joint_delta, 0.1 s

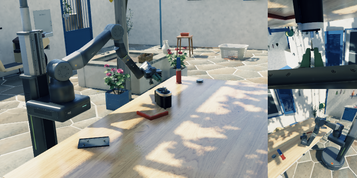R joints -69 72 69 -71 95 -37, 479 440 910, 76 -63 -14, 64 77 0, 8. Torso joints 455. Base. Camera 1391 -1274 1441, -52 80 -29, 85 53 -5

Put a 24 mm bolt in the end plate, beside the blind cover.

R500518494501496510492 B500500500
